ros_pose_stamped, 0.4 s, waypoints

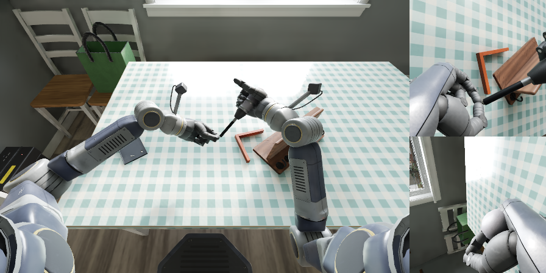R 558 -104 271, 58 77 28, 65 -22 -72, 0, tips 16 21 124, 21 27 114, 6 41 75, -10 38 74, -22 37 73. L 434 -49 144, -37 -87 -31, -74 7 67, 0, tips 18 -38 106, 19 -51 108, 6 -44 66, -10 -41 59, -21 -40 54. Base. Head 0 53. Camera 108 0 597, 60 0 -80, 0 -100 0
right_pose: {position: {x: 0.5575, y: -0.1041, z: 0.2711}, orientation: {x: -0.598, y: -0.021, z: -0.504, w: 0.623}}
right_gripper: {position: 0.0000}
right_thumb: {thumb_x: 0.0155, thumb_y: 0.0214, thumb_z: 0.1240}
right_index: {index_x: 0.0212, index_y: 0.0267, index_z: 0.1137}
right_middle: {middle_x: 0.0064, middle_y: 0.0405, middle_z: 0.0750}
right_ring: {ring_x: -0.0097, ring_y: 0.0379, ring_z: 0.0739}
right_little: {little_x: -0.0220, little_y: 0.0367, little_z: 0.0726}
left_pose: {position: {x: 0.4340, y: -0.0494, z: 0.1436}, orientation: {x: 0.671, y: -0.454, z: 0.111, w: 0.576}}
left_gripper: {position: 0.0000}
left_thumb: {thumb_x: 0.0183, thumb_y: -0.0381, thumb_z: 0.1060}
left_index: {index_x: 0.0194, index_y: -0.0508, index_z: 0.1078}
left_middle: {middle_x: 0.0062, middle_y: -0.0441, middle_z: 0.0659}
left_ring: {ring_x: -0.0096, ring_y: -0.0414, ring_z: 0.0591}
left_little: {little_x: -0.0215, little_y: -0.0405, little_z: 0.0536}
base: {forward: 0.0000, left: 0.0000, turn_left: 0.000}
head: {pan: 0.000, tilt: 0.925}

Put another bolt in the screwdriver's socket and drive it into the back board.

right_pose: {position: {x: 0.5573, y: -0.1023, z: 0.2711}, orientation: {x: -0.600, y: -0.019, z: -0.502, w: 0.622}}
right_thumb: {thumb_x: 0.0246, thumb_y: 0.0476, thumb_z: 0.1161}
right_index: {index_x: 0.0250, index_y: 0.0117, index_z: 0.1006}
right_middle: {middle_x: 0.0065, middle_y: 0.0410, middle_z: 0.0711}
right_ring: {ring_x: -0.0099, ring_y: 0.0401, ring_z: 0.0663}
right_little: {little_x: -0.0211, little_y: 0.0393, little_z: 0.0596}
left_pose: {position: {x: 0.4342, y: -0.0495, z: 0.1438}, orientation: {x: 0.671, y: -0.454, z: 0.111, w: 0.575}}
left_gripper: {position: 0.0003}
left_thumb: {thumb_x: 0.0188, thumb_y: -0.0412, thumb_z: 0.1041}
left_index: {index_x: 0.0197, index_y: -0.0488, index_z: 0.1068}
left_middle: {middle_x: 0.0061, middle_y: -0.0441, middle_z: 0.0658}
left_ring: {ring_x: -0.0097, ring_y: -0.0413, ring_z: 0.0591}
left_little: {little_x: -0.0213, little_y: -0.0406, little_z: 0.0538}
